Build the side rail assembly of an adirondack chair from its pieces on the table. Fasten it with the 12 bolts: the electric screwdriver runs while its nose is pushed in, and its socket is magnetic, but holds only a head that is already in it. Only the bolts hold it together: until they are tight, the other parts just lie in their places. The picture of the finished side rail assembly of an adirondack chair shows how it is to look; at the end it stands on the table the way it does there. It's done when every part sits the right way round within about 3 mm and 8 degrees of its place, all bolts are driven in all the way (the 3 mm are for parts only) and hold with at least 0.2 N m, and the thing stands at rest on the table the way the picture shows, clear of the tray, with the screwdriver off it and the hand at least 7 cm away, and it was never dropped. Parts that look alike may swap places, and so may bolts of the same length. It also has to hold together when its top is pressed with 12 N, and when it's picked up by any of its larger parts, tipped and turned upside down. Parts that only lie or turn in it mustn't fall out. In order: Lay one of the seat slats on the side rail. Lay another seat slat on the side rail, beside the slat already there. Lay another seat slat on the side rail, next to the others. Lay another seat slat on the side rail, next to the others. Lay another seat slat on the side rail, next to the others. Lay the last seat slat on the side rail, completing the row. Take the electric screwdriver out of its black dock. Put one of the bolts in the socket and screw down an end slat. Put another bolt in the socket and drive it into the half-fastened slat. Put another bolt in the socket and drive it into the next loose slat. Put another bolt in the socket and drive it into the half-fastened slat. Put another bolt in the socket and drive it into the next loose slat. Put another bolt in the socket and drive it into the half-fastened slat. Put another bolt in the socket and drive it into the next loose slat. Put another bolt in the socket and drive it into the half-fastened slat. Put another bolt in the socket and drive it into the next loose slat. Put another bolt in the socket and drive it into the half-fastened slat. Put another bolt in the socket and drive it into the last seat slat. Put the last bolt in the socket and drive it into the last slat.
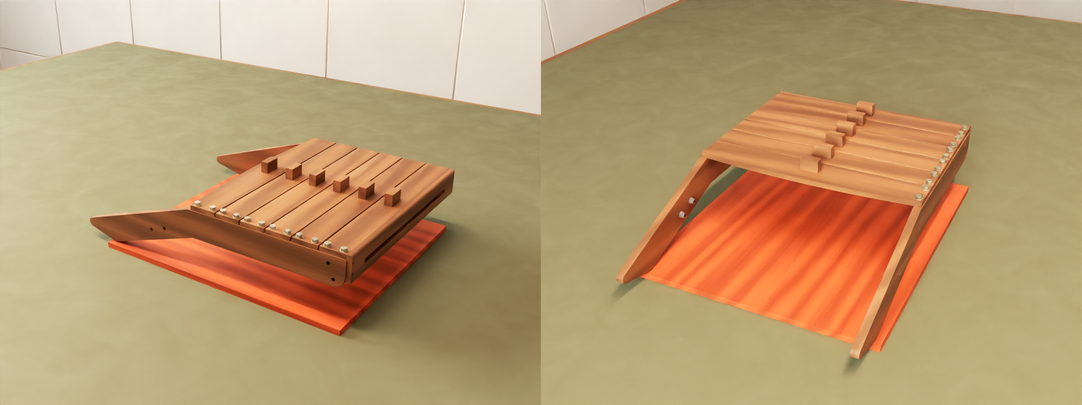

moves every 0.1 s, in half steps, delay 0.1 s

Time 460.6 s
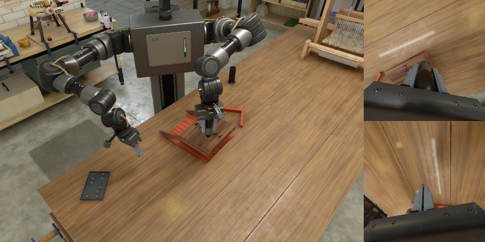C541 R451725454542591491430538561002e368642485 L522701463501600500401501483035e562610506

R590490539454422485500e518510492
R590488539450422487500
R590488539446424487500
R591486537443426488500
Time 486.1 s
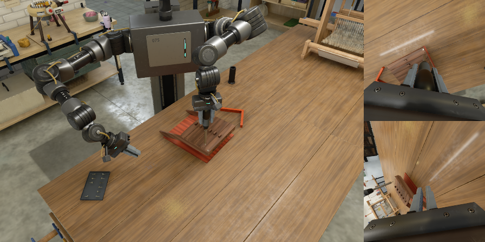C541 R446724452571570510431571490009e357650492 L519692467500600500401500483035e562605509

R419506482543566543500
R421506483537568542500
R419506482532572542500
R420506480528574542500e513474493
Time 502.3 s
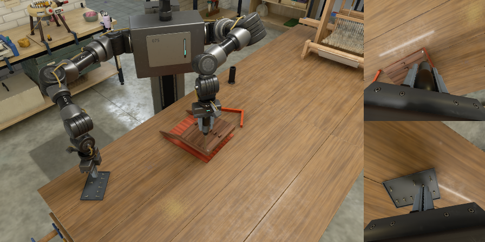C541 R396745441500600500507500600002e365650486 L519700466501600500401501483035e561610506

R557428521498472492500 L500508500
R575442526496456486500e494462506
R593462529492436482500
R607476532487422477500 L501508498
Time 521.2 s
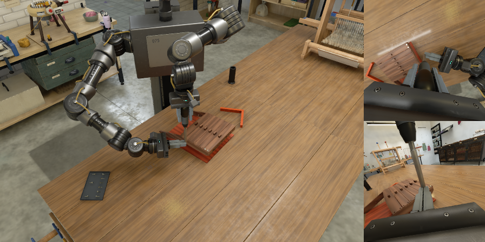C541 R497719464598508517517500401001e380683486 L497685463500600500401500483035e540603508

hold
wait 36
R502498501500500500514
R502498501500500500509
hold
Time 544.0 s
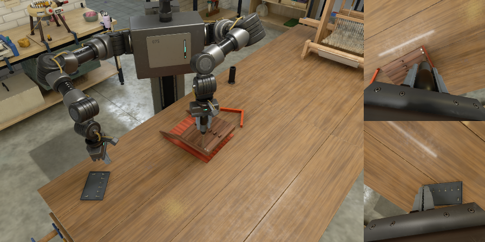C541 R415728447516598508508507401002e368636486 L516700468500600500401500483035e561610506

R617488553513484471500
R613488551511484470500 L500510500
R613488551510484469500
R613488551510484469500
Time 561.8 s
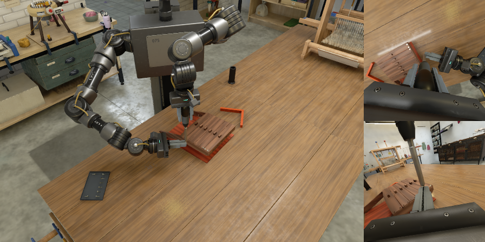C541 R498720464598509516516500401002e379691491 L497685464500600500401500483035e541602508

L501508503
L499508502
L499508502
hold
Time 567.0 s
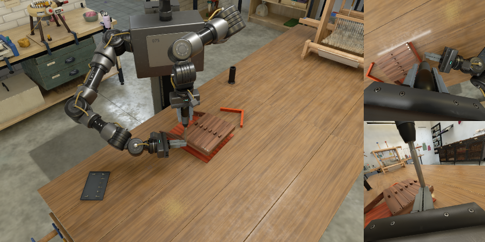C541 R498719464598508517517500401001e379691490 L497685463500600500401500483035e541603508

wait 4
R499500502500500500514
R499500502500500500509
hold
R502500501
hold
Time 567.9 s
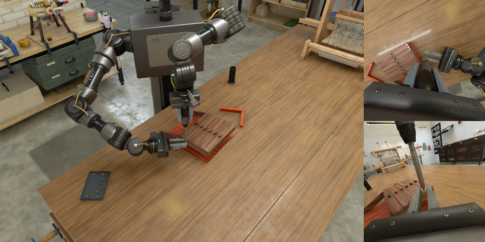C541 R498719464598508517517500401014e379691490 L497685464500600500401500483035e541603508

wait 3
R497498501
R491498500
R483498498
R473498495504502502500
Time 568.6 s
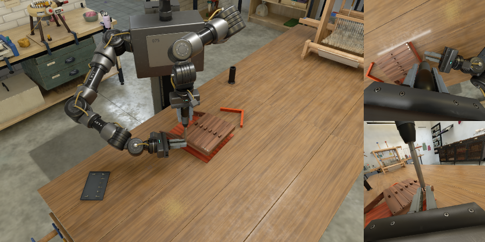C541 R497719464598508517517500401009e379691490 L497685464500600500401500483035e541603508

R462498491510502507500 L504498502
R449500489520504513500 L509500505
R444500486532506521500 L519504510
R439506483545510531500 L530510516
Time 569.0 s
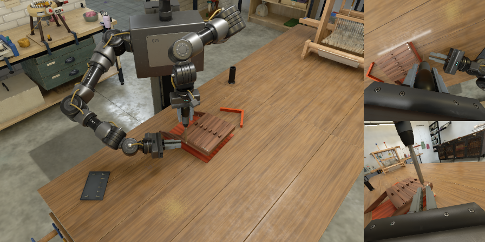C541 R491719462598511516516507401009e374688492 L498685464500600500401500483035e541603508

R436506480554514535500 L541516522
R434510479563518543500 L548520525
R433510478569524546500 L549520526
R434508479568528547500 L546516524e550500508
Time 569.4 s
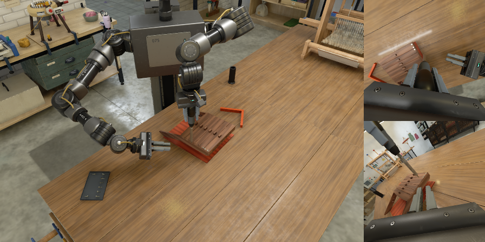C541 R480720459596525515505537407009e366681492 L503688467500600500401500483035e550603508

R432508479568534547500 L539512521
R430510479565538548500e484450492 L528508515
R430512479563542547500 L518504509
R430510479561546546500 L509502505
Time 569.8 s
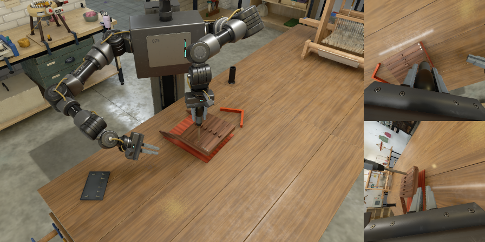C541 R465722454586550512467572439009e362673492 L512691471500600500401500483035e559604509

R431508477557550546500
R429508476555554545500
R428510478551556545500
R428508478549560544500 L500498500
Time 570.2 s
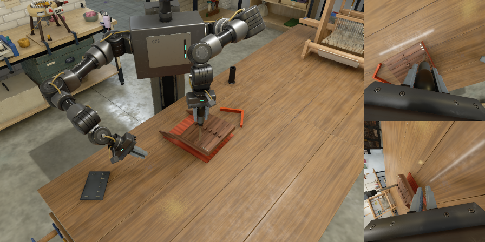C541 R452724450572569510433572485009e361665490 L513692472500600500401500483035e560604509

R431508477545564544500
R431508477538566543500
R430508479536570544500e516466488
R428506478532572542500e516450488
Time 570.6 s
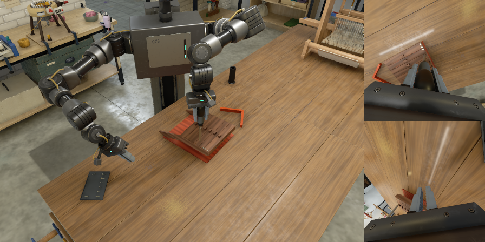C541 R438726445553584507420548536009e363660488 L513692472500600500401500483035e560604509

R428506478528574542500e516440486
R426506477521576541500e518440487 Le500500500
R426506477518578539500e522446489
R427502475513578539500e525444486 Le501492498
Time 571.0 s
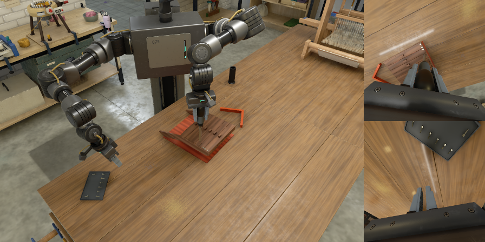C541 R424727441532595504439517578009e366650486 L513692472500600500401500483035e560605509

R433514480511574535500e530460486
R441520482505566532500e529474488
R452524484502554526500
R463538489500542521500
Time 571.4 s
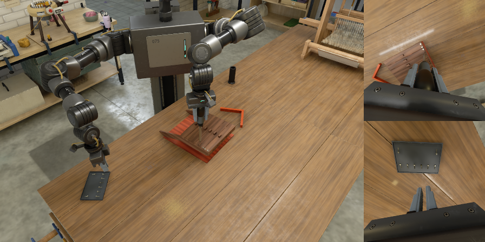C541 R411729437510599501482501598009e371642484 L513692472500600500401500483035e560604509

R476546494500528513500
R488548498499516506500
R494542499
R499532502
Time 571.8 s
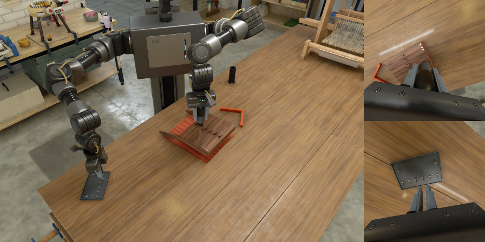C541 R406736435500600500502500600009e374646482 L513692472500600500401500483035e560604509

R500520500
hold
hold
hold
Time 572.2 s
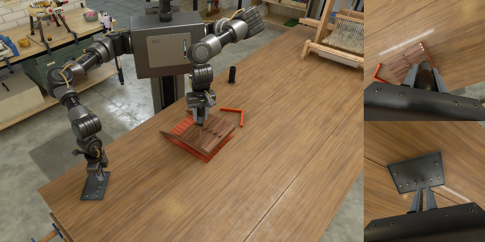C541 R405742435500600500504500600009e374649482 L513692472500600500401500483035e560604509

hold
hold
hold
hold
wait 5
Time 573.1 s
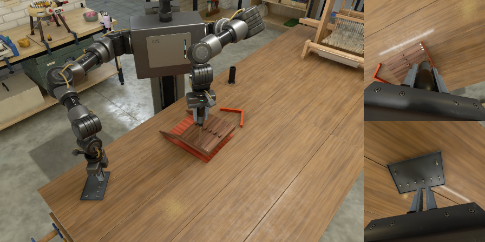C541 R406742435500600500504500600009e374649482 L513692472500600500401500483035e560604509

hold
hold
hold
hold
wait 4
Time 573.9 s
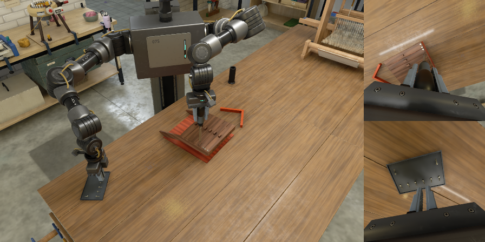C541 R406742435500600500504500600009e374649482 L513692472500600500401500483035e560604509

hold
hold
hold
hold
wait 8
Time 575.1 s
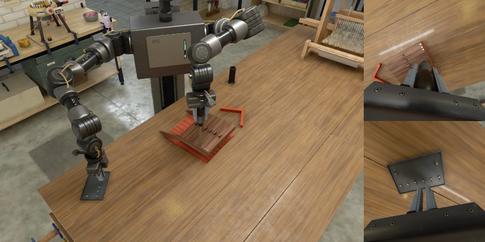C541 R406742435500600500504500600009e374649482 L513692472500600500401500483035e560604509

hold
hold
hold
hold
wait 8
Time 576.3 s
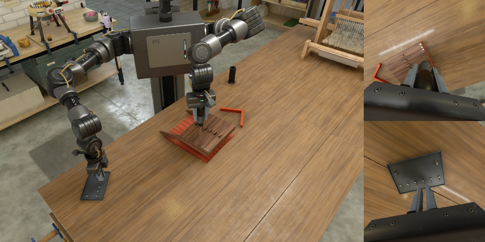C541 R406742435500600500504500600009e374649482 L513692472500600500401500483035e560604509

hold
hold
hold
hold
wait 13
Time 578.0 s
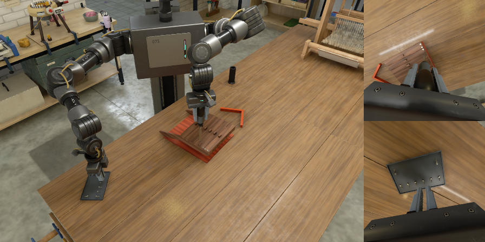C541 R406742435500600500504500600009e374649482 L513692472500600500401500483035e560604509

R499502502 L500500500
R499508502500502500500 L500504500
R500518500 L501510498
R500528500500504500500 L500516496
R500532500 L500516496
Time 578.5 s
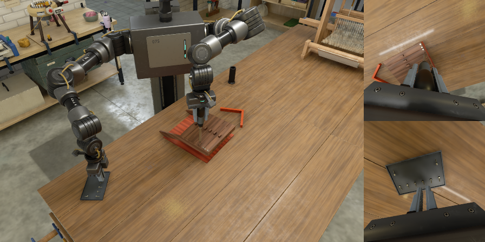C541 R405743435500600500505500600009e374650482 L513693471500600500401500483035e560605509

R500528500 L500514496
R501522498 L501510498
R502516501 L502508501
R501512503 L502506501
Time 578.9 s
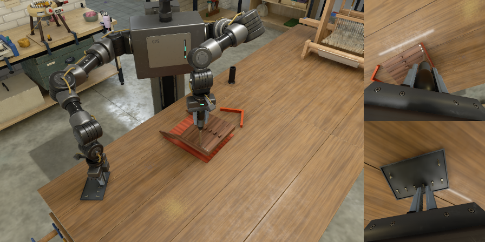C541 R405749435500600500506500600009e376653481 L513696470500600500401500483035e560607508

R499506502 L500506500
R499504502 L500504500
L499502502
R500500500
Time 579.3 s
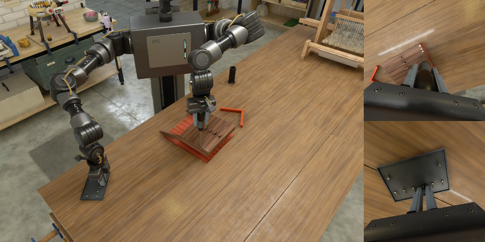C541 R406750435500600500506500600009e376654481 L514698470500600500401500483035e560608507

L500500500
hold
hold
hold
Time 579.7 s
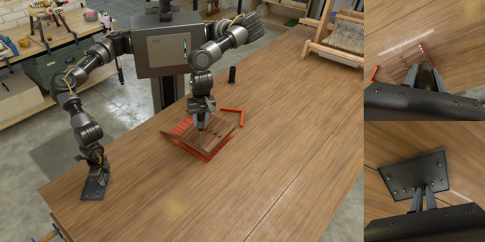C541 R405750435500600500506500600010e376654481 L514698470500600500401500483035e560609507

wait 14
R500500500500500500496
L499500502
L499502502
R500500500500500500497 L500504500
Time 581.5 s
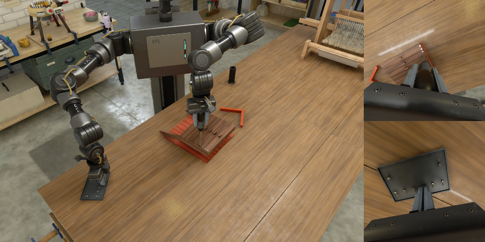C541 R406750435500600500506500600003e376654481 L514698470500600500401500483035e560609507

L500504500
L500504500
L501504503
hold
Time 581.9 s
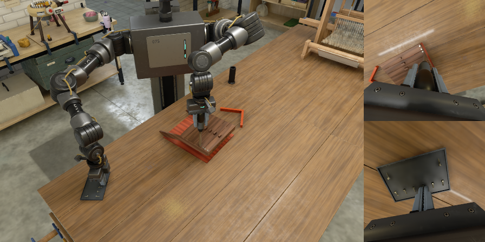C541 R406750435500600500506500600002e376654481 L513699470500600500401500483035e560609507

hold
L500500500
hold
hold
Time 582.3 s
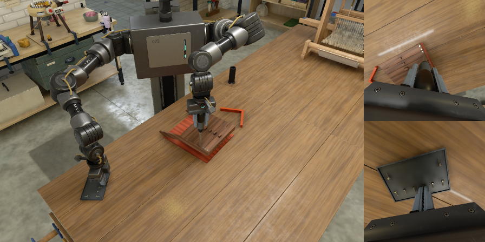C541 R405750435500600500506500600002e376654481 L514699470500600500401500483035e560609507

hold
hold
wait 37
R501496503 L500502500
R501490503 L500506500
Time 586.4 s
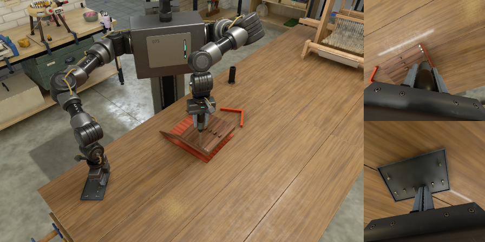C541 R405750435500600500506500600002e376654481 L514699470500600500401500483035e560609507

R505472503e498476499 L500510500
R509454505 L500512500
R520432509500496500500
R528424515503492499500
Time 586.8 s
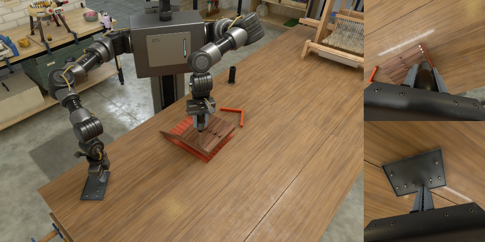C541 R406746435500600499506501600002e375651481 L513700470501600500401501483035e560609506

R543424521503478495500e501442503 L502508501
R554436526505462491500
R564456534506440485500e504456502
R571472538506424480500 L500508500
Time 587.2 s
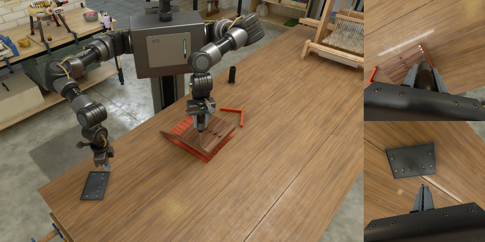C541 R415731440504600501488499599002e375641482 L514700471500600500401500483035e560610506

R576486540502412474500
R578492541499408472500
R578492541495408470500 L500508500
R578490541494410469500
